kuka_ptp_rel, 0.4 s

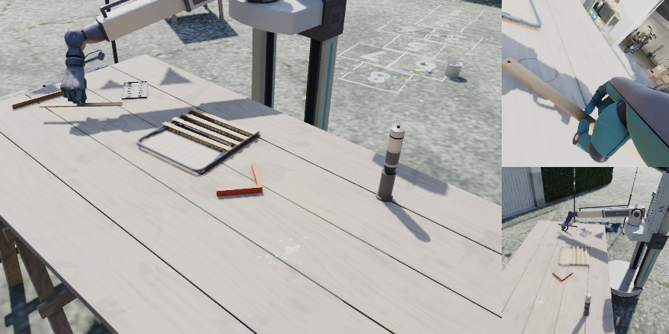R joints 18 76 294 40 -63 -78, 835 -138 46, 1 4 -100, 71 71 4, 0, tips 18 35 104, 19 61 104, 7 32 72, -8 29 65, -17 31 58. Torso joints 691. Base. Camera 1571 1370 853, -61 -56 -56, -69 73 1

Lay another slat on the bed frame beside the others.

PTP_REL {A1 -1.34, A2 0.05, A3 -14.7, A4 -0.50, A5 1.62, A6 2.73}
GRIP(0.3)
